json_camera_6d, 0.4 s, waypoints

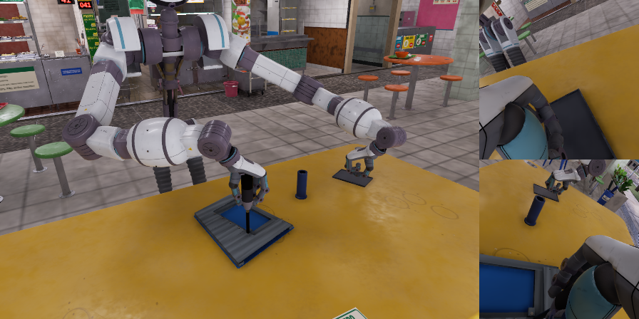R 26 126 1048, -4 91 41, 94 -11 32, 20, tips 22 32 152, 34 68 153, 9 78 154. L 508 74 1423, 7 88 47, 80 24 -55, 0, tips 24 -50 132, 28 -67 135, 9 -55 80. Base. Camera 1458, -3 -91 -42
{"right": {"position": [0.026, 0.126, 1.048], "rotation": [-0.336, -0.400, 0.853, 0.941, -0.107, 0.321], "gripper": 0.020, "thumb": [0.022, 0.032, 0.152], "index": [0.034, 0.068, 0.153], "middle": [0.009, 0.078, 0.154]}, "left": {"position": [0.508, 0.074, 1.423], "rotation": [0.598, -0.418, 0.684, 0.798, 0.236, -0.554], "gripper": 0.000, "thumb": [0.024, -0.050, 0.132], "index": [0.028, -0.067, 0.135], "middle": [0.009, -0.055, 0.080]}, "base": [0.000, 0.000, 0.000]}

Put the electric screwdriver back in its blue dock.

{"right": {"position": [0.026, 0.124, 1.048], "rotation": [-0.336, -0.398, 0.853, 0.941, -0.106, 0.321], "gripper": 0.005, "thumb": [0.024, 0.061, 0.143], "index": [0.032, 0.060, 0.150], "middle": [0.008, 0.058, 0.145]}, "left": {"position": [0.412, 0.057, 1.415], "rotation": [0.514, -0.311, 0.799, 0.858, 0.194, -0.476], "gripper": 0.000, "thumb": [0.024, -0.052, 0.132], "index": [0.028, -0.064, 0.134], "middle": [0.009, -0.055, 0.081]}, "base": [0.000, 0.000, 0.000]}
